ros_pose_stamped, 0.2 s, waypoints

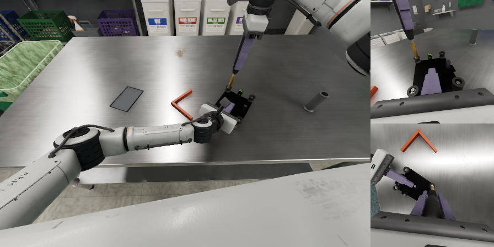R 598 -301 175, 1 1 -100, 95 -31 1, 34. L 493 -269 44, 61 -68 -40, -75 -67 0, 0. Camera 139 -11 490, 55 -9 -83, -17 -99 0
right_pose: {position: {x: 0.5982, y: -0.3005, z: 0.1751}, orientation: {x: -0.809, y: -0.587, z: -0.009, w: 0.002}}
right_gripper: {position: 0.0344}
left_pose: {position: {x: 0.4932, y: -0.2694, z: 0.0445}, orientation: {x: 0.763, y: -0.342, z: 0.501, w: 0.223}}
left_gripper: {position: 0.0000}

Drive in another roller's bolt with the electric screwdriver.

right_pose: {position: {x: 0.5983, y: -0.2996, z: 0.1706}, orientation: {x: -0.811, y: -0.585, z: -0.001, w: -0.004}}
right_gripper: {position: 0.0245}
left_pose: {position: {x: 0.4932, y: -0.2695, z: 0.0434}, orientation: {x: 0.765, y: -0.343, z: 0.498, w: 0.222}}
